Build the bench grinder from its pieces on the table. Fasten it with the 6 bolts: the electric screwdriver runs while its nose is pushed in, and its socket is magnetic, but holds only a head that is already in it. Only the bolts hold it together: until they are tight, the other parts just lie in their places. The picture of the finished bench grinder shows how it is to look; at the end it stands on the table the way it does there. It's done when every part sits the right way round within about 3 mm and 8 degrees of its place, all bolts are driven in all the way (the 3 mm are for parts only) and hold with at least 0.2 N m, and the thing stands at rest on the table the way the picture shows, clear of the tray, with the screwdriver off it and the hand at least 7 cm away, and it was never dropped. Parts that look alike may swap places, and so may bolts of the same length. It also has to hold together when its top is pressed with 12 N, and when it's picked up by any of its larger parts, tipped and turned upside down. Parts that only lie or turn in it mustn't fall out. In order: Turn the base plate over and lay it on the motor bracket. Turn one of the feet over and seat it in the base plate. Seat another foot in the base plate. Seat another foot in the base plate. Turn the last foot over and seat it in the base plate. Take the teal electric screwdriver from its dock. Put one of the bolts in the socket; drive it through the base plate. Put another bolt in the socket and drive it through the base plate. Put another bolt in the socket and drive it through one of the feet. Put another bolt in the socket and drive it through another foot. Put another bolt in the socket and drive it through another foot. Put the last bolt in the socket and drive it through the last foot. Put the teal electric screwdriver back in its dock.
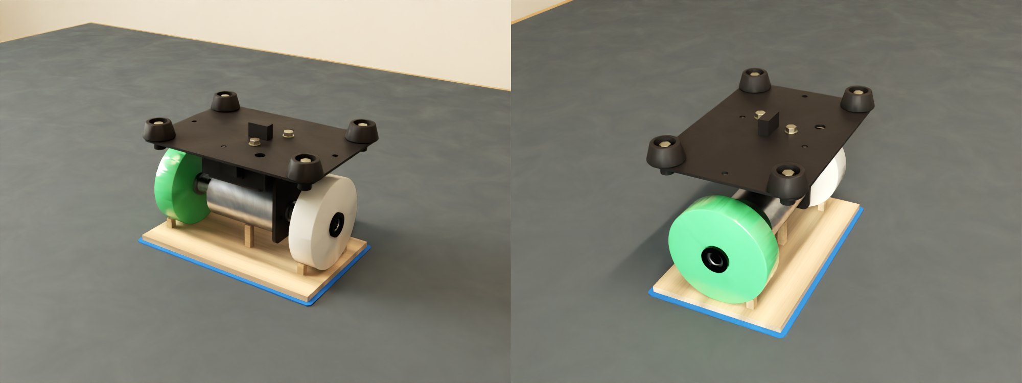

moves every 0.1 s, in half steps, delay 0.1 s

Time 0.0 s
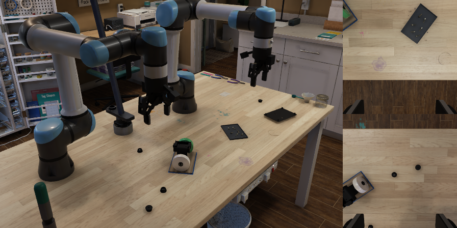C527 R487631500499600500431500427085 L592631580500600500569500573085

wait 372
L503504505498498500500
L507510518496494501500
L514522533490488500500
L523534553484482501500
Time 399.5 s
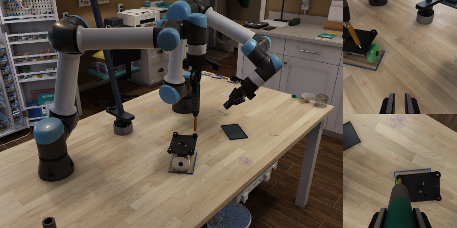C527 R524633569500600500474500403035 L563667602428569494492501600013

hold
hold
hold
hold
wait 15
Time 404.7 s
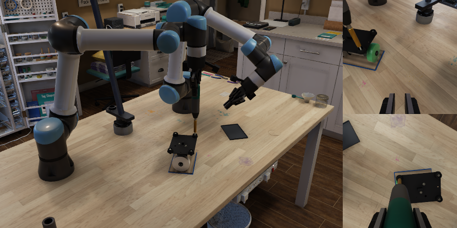C527 R524635569500600500474500403035 L563667602428569494492501600013

hold
hold
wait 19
R498500500
R498504500
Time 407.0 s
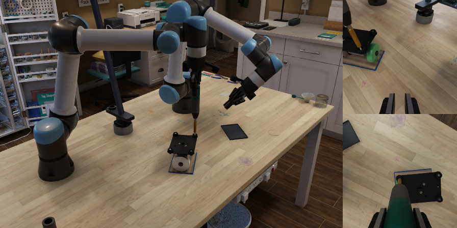C527 R524636569500600500474500403035 L563667602428569494492501600013

R500504500
R500504500
R500502500
R500502500
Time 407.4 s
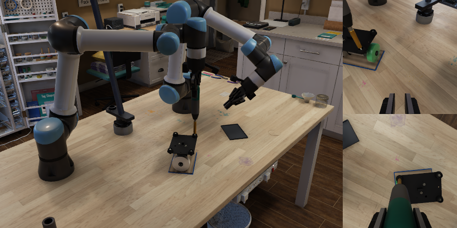C527 R523637569500600500474500404035 L563667602428569494492501600013

hold
R500500500
R500500500
hold
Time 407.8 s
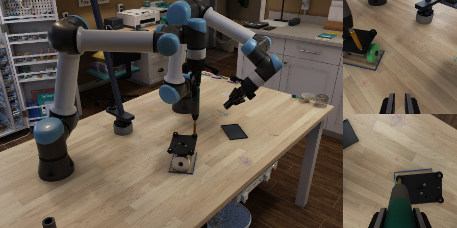C527 R524638569500600500474500403035 L563667602428569494492501600013

R500498500
hold
hold
hold
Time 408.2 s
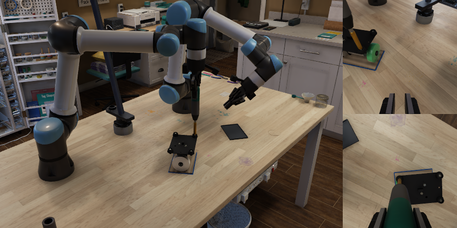C527 R524638569500600500474500404035 L563667602428569494492501600013

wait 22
R500500500
R500502500
R500506500
R500510500
R500510500
R500508500
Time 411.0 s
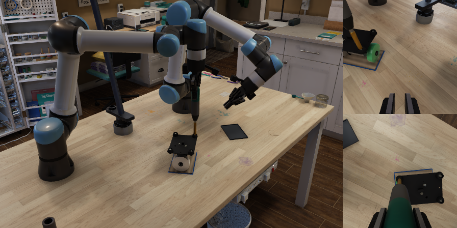C527 R524638569500600500474500403035 L563667602428569494492501600013

R500508500
hold
R500508500
hold
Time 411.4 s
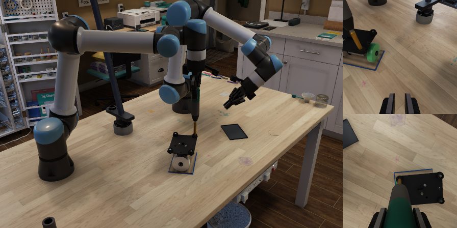C527 R524639569500600500474500403035 L563667602428569494492501600013

hold
hold
R500508500
hold
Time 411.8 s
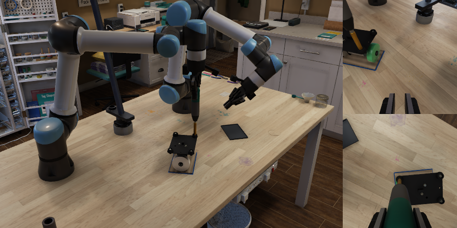C527 R524639569500600500474500403035 L563667602428569494492501600013

hold
R500508500
hold
hold
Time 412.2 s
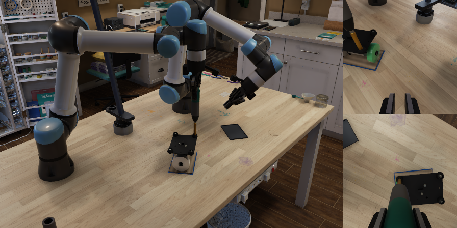C527 R524639569500600500474500403035 L563667602428569494492501600013

hold
R500508500
hold
hold
